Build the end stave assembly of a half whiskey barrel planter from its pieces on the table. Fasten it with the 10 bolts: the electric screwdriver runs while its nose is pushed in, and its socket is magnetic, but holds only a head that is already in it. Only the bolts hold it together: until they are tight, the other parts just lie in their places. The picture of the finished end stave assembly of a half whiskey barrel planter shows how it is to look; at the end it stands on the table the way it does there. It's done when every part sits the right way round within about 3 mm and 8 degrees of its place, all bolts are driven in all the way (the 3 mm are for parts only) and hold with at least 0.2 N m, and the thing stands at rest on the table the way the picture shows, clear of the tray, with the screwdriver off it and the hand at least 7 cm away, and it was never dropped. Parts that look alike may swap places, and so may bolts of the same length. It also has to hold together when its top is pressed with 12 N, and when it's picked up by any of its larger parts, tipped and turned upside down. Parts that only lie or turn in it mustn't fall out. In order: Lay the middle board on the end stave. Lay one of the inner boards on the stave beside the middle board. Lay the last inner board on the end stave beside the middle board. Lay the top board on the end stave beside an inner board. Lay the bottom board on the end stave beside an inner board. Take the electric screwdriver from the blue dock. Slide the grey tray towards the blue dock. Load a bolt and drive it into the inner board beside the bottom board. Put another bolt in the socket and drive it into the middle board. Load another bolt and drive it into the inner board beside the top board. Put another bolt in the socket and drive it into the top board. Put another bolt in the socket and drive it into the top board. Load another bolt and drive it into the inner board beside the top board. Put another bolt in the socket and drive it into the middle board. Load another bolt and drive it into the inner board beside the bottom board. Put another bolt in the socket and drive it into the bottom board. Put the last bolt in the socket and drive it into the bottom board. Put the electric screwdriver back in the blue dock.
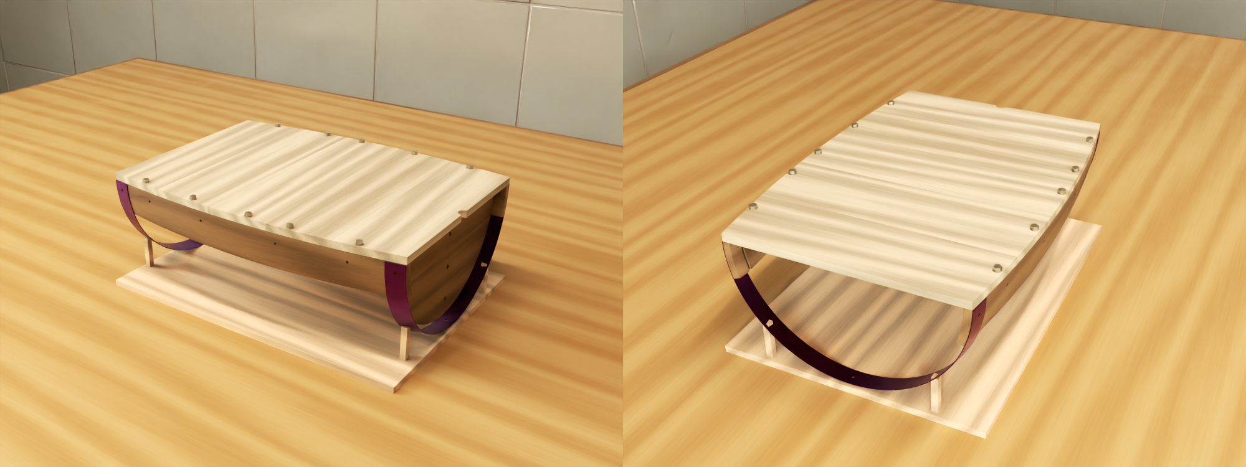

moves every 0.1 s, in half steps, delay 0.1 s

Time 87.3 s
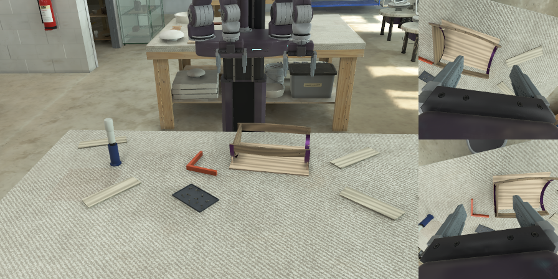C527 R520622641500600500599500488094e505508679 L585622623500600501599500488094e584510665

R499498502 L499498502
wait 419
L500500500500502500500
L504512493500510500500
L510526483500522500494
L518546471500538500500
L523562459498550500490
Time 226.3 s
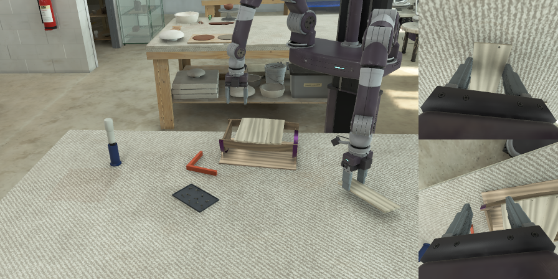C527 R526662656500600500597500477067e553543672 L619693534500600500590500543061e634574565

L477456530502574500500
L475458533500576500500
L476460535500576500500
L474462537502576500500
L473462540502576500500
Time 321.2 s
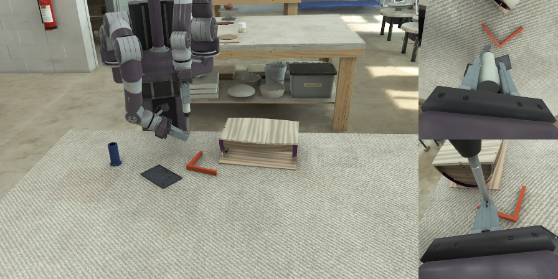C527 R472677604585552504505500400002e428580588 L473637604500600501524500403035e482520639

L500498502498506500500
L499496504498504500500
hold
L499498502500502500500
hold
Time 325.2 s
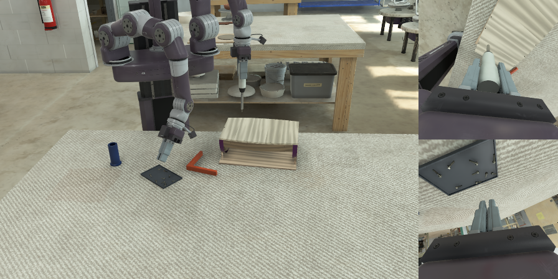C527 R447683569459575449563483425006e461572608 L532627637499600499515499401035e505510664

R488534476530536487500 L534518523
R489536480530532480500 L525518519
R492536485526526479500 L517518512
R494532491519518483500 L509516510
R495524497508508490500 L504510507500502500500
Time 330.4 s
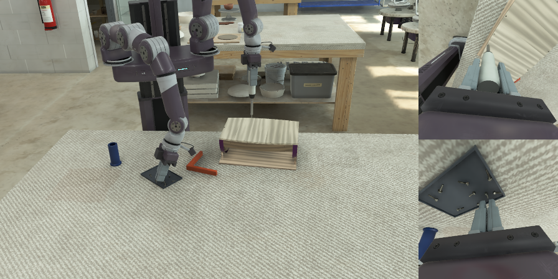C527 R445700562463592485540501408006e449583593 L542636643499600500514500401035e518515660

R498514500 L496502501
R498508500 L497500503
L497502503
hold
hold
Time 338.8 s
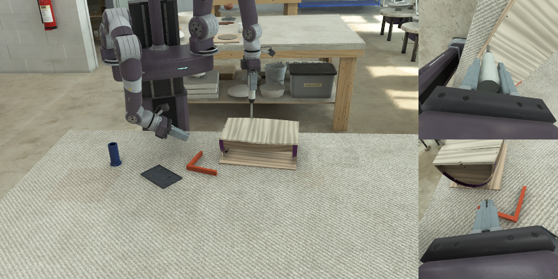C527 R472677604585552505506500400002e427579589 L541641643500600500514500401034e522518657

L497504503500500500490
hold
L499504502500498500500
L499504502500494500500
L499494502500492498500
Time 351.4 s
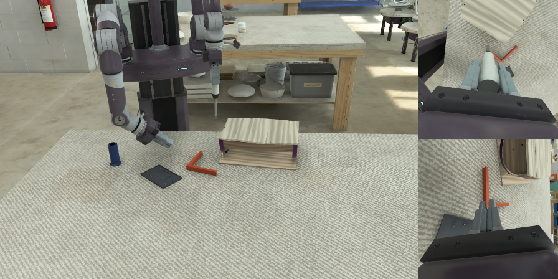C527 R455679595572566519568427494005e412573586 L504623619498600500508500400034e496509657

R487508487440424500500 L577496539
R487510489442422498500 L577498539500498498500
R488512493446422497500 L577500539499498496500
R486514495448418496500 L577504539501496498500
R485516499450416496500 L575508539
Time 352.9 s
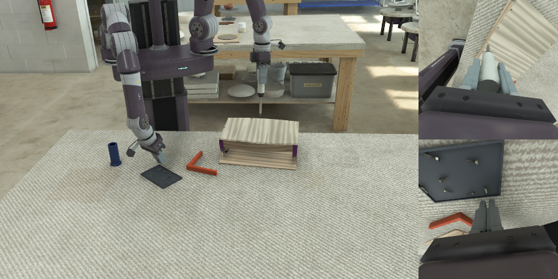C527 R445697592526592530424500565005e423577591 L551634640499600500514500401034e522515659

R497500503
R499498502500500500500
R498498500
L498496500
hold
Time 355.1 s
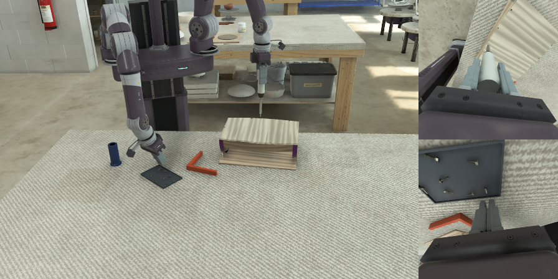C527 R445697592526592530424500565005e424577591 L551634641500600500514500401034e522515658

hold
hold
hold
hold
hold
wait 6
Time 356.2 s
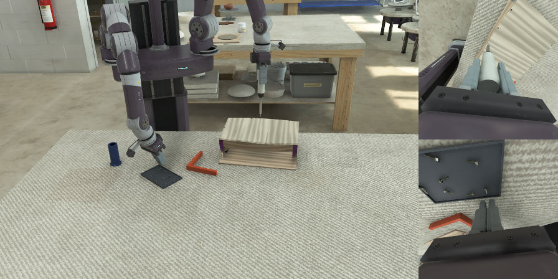C527 R445697592526592530424500565005e424577591 L551634641500600500514500401034e522515658

hold
hold
hold
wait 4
R499504502 L500502502
R498512500 L502506501
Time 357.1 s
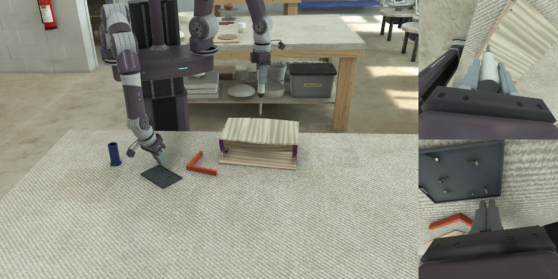C527 R445697592526592530424500565005e424577591 L551634641500600500514500401034e522515658

R498518499 L502508501
R496522499 L500506502
R496518501 L499502502
R498512499 L497500503
R496508501 L497502503
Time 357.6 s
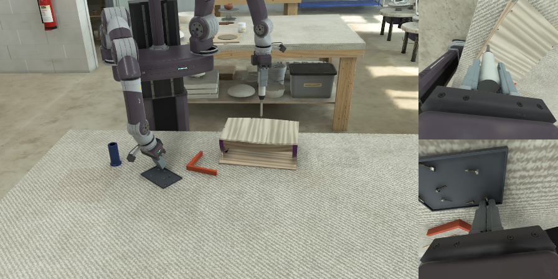C527 R445702591526592530424500565005e423582591 L552636641500600500514500401034e525517657

hold
L498502500
hold
hold
hold
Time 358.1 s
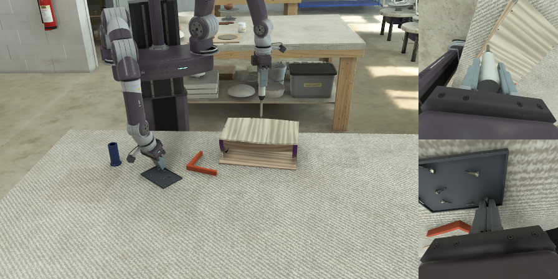C527 R445703591526592530424500565005e423583591 L552637641500600500514500401034e525517657

hold
hold
hold
R499500502
R499498502
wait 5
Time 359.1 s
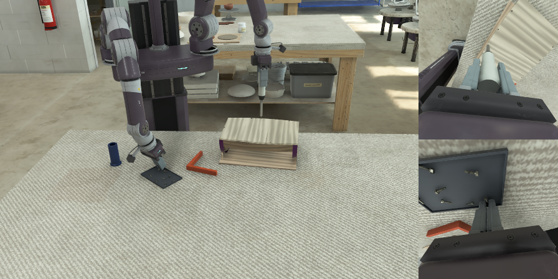C527 R445703591526592530424500565005e423583591 L552637641500600500514500401034e525517657

hold
L497500503
hold
L496500501
L494500499
hold
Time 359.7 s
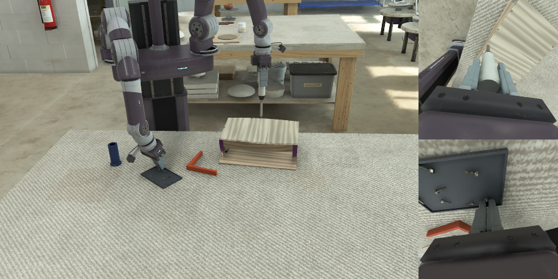C527 R445703591526592530424500565005e423583591 L552637641500600500514500401034e525517657

L492500500
hold
L497500503
L500502502
L500502502
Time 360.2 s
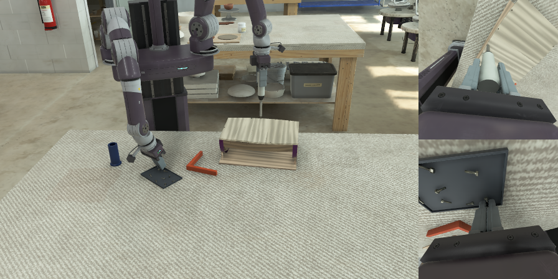C527 R445703591526592530424500565005e423583591 L551637640500600501514501401034e524517657

L500500502
hold
L499496502
hold
hold
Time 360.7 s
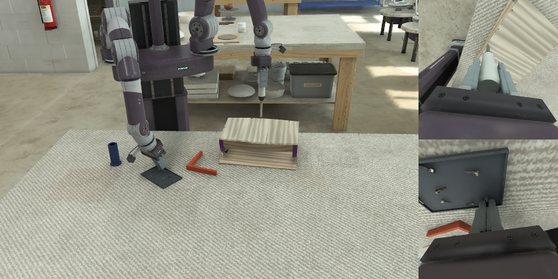C527 R445703591526592530424500565005e423583591 L552637641499600500514500401034e525517657

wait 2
R498498500500500500497
L499500502
L499502502
L498506500
L498508500
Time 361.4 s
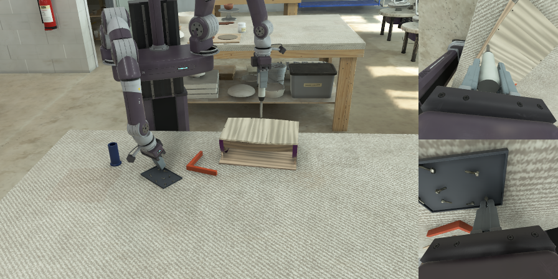C527 R445702591526592530424500565002e423583591 L552638641499600500514500401034e526518657

R499500502500500500507 L499506502
L497508503
L499508502
hold
L499506502
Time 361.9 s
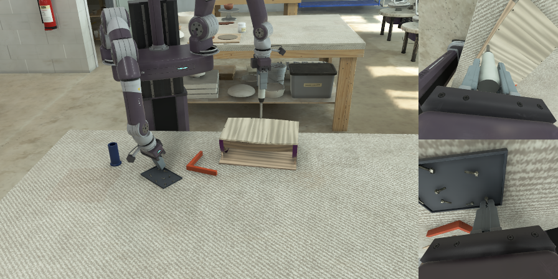C527 R445703591526592530424500565002e423583591 L551639641499600500514500401034e527519656

hold
hold
hold
L499506502
R500498500
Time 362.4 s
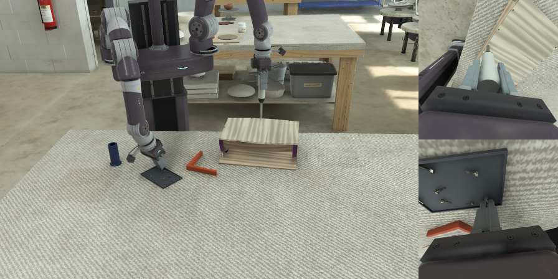C527 R445703591526592530424500565002e423583591 L552640641499600500514500401034e527519656

R500494500
R502484501504508501500
R506468501511528502500
R512460497519552504500
R517460496530572505500 L499506502
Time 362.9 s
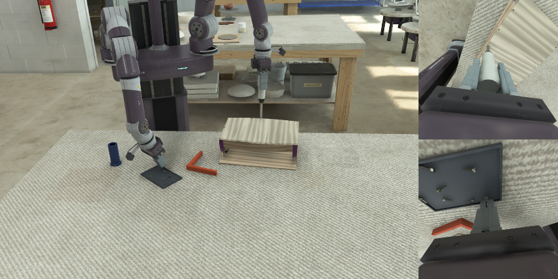C527 R445699591528591531431497572002e423580590 L552640641499600500514501401034e527519656

R524460496536586506500
R524464496542590504500
R524468498546590503500 L499506502
R524472498550588502500 L499506502498500499490
R523476501552584502500e481504496 L499506502500500498490
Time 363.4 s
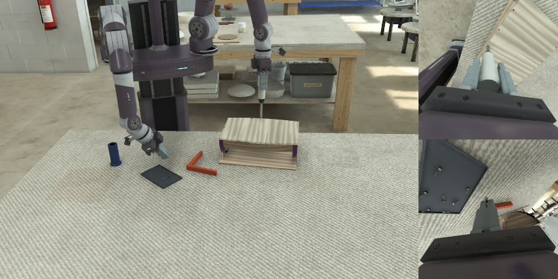C527 R451689590548582531504463593002e419575587 L552640641499600500514501401034e528519656

R521480503554582503500 L498506500500500500490
R520482505558580502500 L499506502500500500490
R521484509562578501500
R519486512564576501500 L499506502
R520488516566576500500
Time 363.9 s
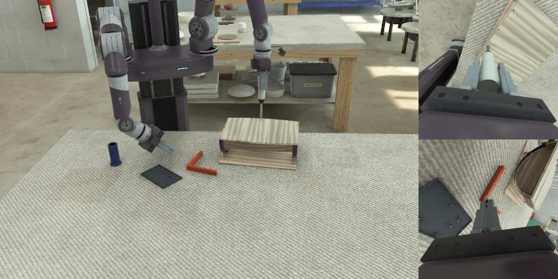C527 R458684591569568525560427533002e415576586 L551640641500600500514501401034e527520656

R521490520568572502500
R523490525572570501500
R526490529574568500500 L499506502498500500490
R528490530575566502500 L499506502498500500490
R528488532575562502500 L499506502500500500490
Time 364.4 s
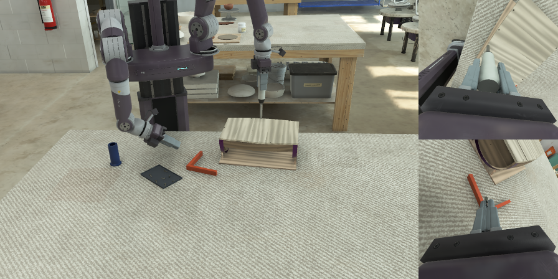C527 R464681596582556514552439440002e417580585 L552641641499600500514500401034e528520656

R533484533575562502500 L499506502500500500490
R530486532566554502500
R523488525548538501500
R514492515529522501500
R506496507513508501500
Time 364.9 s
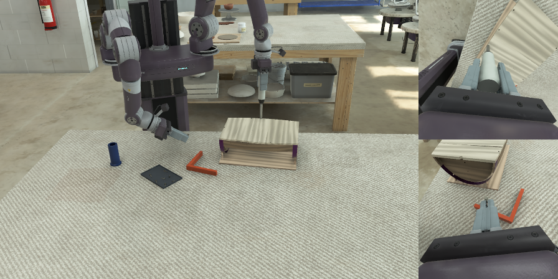C527 R472678604585552505509494401002e427580588 L552641641499600500514500401034e528520656

hold
R498498500
hold
hold
hold
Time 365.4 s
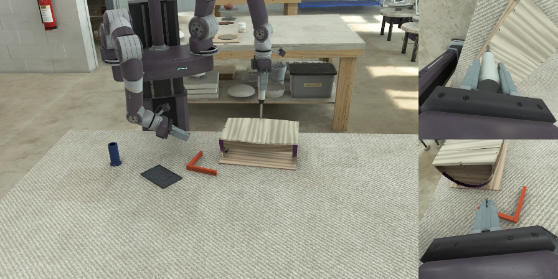C527 R473677604585552505506500400002e428579589 L552641641499600500516500401034e528520656

hold
hold
hold
hold
hold
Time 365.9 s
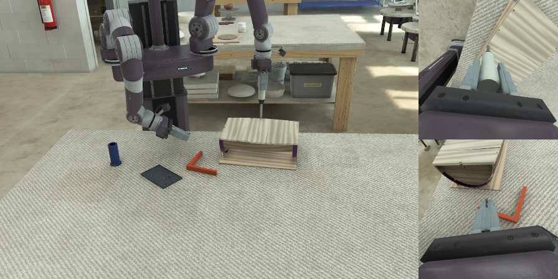C527 R473677604585553505506500400002e428579589 L552641641499600500514500401034e528520656

hold
hold
hold
hold
L497506503500500500500
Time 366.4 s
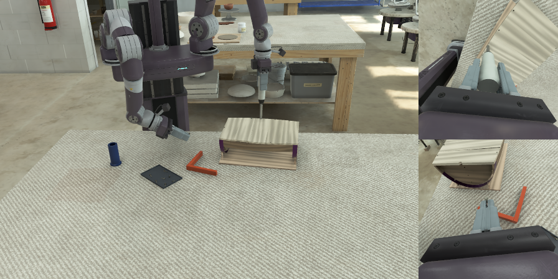C527 R473677604585553505506500400002e428579589 L552641641500600500514500401034e528520656

hold
hold
hold
L497506503500496500500
L496502501500492500500
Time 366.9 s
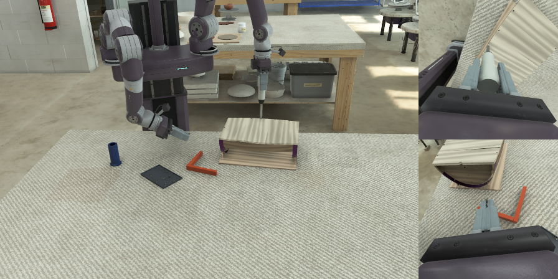C527 R473677604585553505506500400002e428579589 L552641641500600500514500401034e527520656

L496488501
L499470502
L497456503
L497450503
L495468503
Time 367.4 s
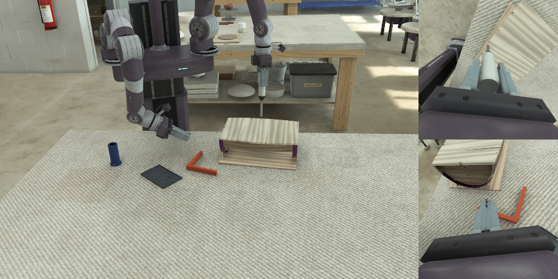C527 R473677604585553505506500400002e428579589 L552635641500600500518500402034e523516658

hold
hold
L500498500
hold
hold
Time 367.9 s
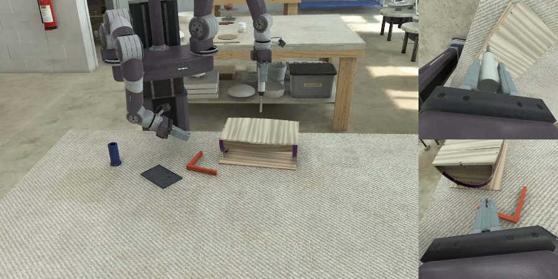C527 R473677604585553505506500400002e428579589 L552631641500600500518500402034e521514660

hold
hold
hold
hold
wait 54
L494490499500498500500
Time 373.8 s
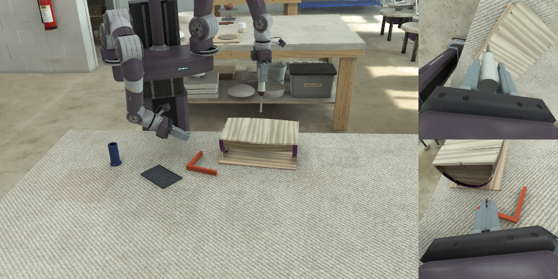C527 R473677604585553505506500400002e428579589 L552631641500600500518500402034e521514660

L487480497
L466470488500496500500
L443460477500492500500
L426460468498492500500
L415466465499490502500
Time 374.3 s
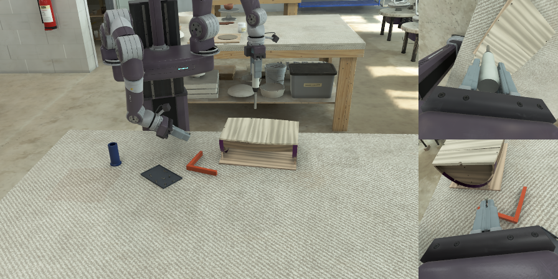C527 R473677604585553505506500400002e428579589 L543625637501600501522500403034e513511661

L410474462499490502500
L408480461499490502500
L410484460499488502500
L410490458499488502500
L408494459499490502500
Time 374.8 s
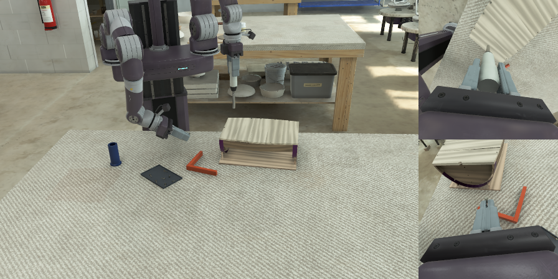C527 R473677604585553505506500400002e428579589 L519619626501600501532500405034e500507664

L408498459499490504500
L408502459499490504500
L406506459499490502500
L408510459499490502500
L412516460499488502500
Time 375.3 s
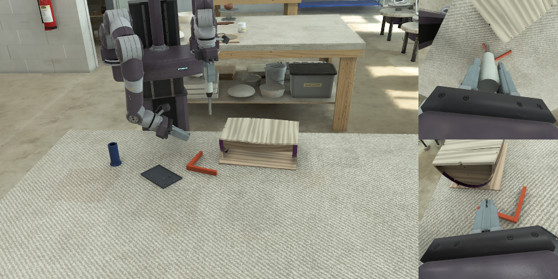C527 R473677604585553505506500400002e428579589 L494621614501600501541500409034e493508658

L421520464499490502500
L431524469499492502500
L448524480499494502500
L464524486499494502500
L480520493
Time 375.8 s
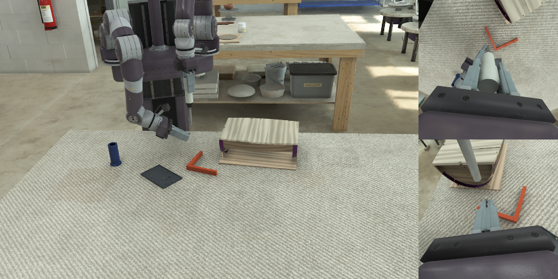C527 R473677604585553505506500400002e428579589 L476627605501600500548500412034e485513646

L491512498
L498504500
hold
L500498502
hold
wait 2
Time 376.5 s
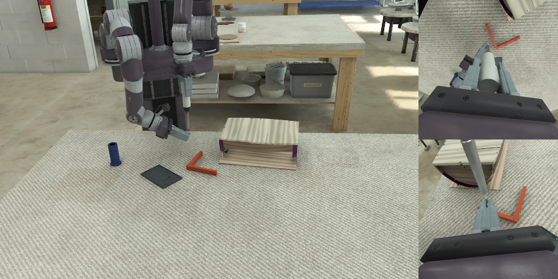C527 R473677604585553505506500400002e428579589 L474630604500600500549500413034e483515642

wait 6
L500504502500502500500
L503514503500508500500
L503516503500508500500
L502512501500504500500
L500508502
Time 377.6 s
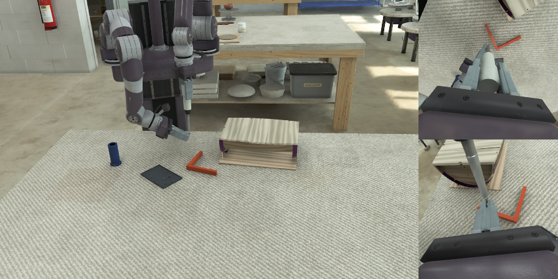C527 R473677604585553505506500400002e428579589 L474634604500600500545500411034e483517640

L499504502
L499502502500498500500
L499500504500494500500
L499498502500492500500
L498498500500494500500
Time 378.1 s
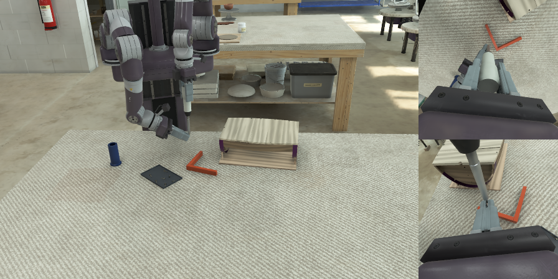C527 R473677604585553505506500400002e428579589 L474635604500600500548500412034e483518639

L500498500500494500500
L502498501
L503498503498496500500
L501498506
L499498506500498500500
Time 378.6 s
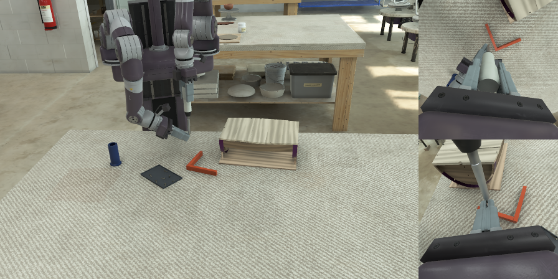C527 R473677604585553505506500400002e428579589 L475635604500600500552500414034e483518639

L495498503500498500500
L494498501500496500500
L498498499
L500498498500500502500
R500496502 L502498500500504502500
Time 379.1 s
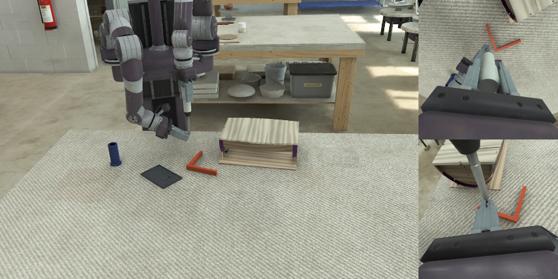C527 R473677604585553505506500400002e428579589 L474635604501600501554500416034e482518638

L502498501498506500500
L501498504498506500500
L499498504
L499498502500502500500
hold
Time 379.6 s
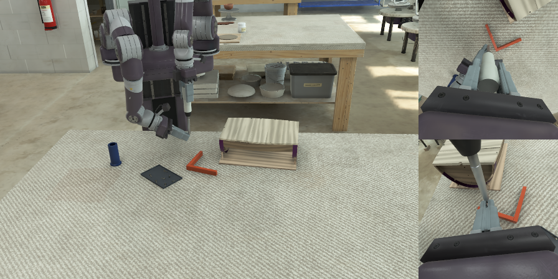C527 R473677604585553505506500400002e428579589 L474636604500600500550500413034e483518638

hold
hold
hold
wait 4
R500500502500500498515
R500500502500500498506
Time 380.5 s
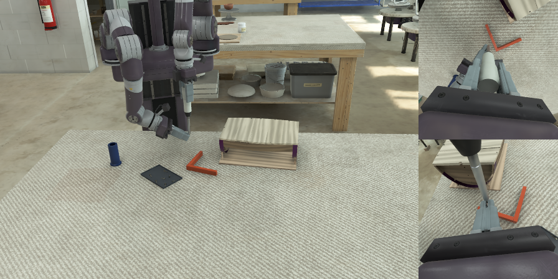C527 R473677604585552505506500400003e428579589 L474636604500600501550500413034e483518638

R499498502500500500497
hold
R496498501500500500497 L501492504
R490500500500502500500 L505482505
R477500499501506506500 L521470511500504500500
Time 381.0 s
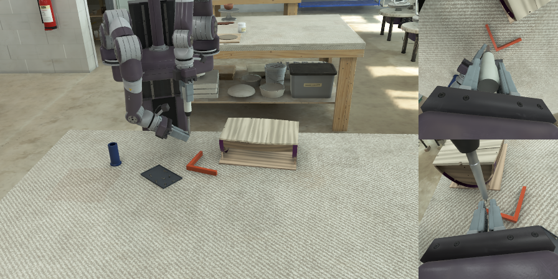C527 R472677604585552505506500400010e427580589 L475635605500600501550501413034e483518639

R462500497502512516500 L546460522500506500500
R454500490501520529500 L569458529500508500500
R453502485501528539500 L586464531500510498500
R456504478500532543503 L592472533500510498500
R458504471499534546503 L593478535500510498500
